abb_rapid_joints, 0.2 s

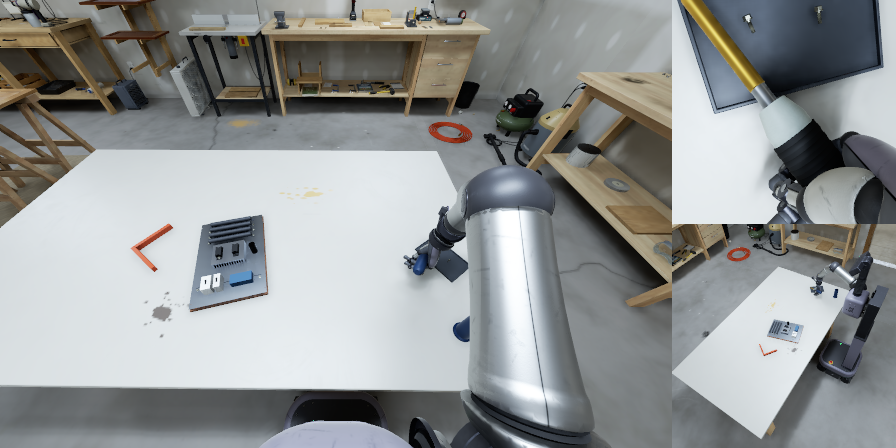R joints 117 7 -18 84 -140 50 -104, 509 -222 801, 27 74 -62, -47 -46 -75, 0, tips 14 55 98, 18 60 105, 4 32 102, -10 44 100. Torso joints 737. Base. Head 0 50. Camera 129 -2 1406, 65 0 -76, 0 -100 0
MoveAbsJ [116.7,7.3,-18.1,83.7,-140.2,50.2,-103.7], vmax, fine, tool0;
g_MoveTo 0.0;
Set_thumb [14.0,55.1,98.3];
Set_index [17.6,60.1,104.7];
Set_middle [4.2,32.2,101.8];
Set_ring [-10.3,43.6,100.3];
Set_torso [736.6];
Set_base [0.0,0.0,0.0];
Set_head [-0.1,49.6];

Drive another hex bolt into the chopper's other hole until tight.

MoveAbsJ [116.0,7.0,-18.1,83.0,-140.1,50.0,-103.3], vmax, fine, tool0;
Set_thumb [14.9,65.1,92.3];
Set_index [16.9,54.0,103.2];
Set_middle [4.2,30.0,101.3];
Set_ring [-10.3,43.1,99.9];
Set_base [0.0,0.1,0.0];
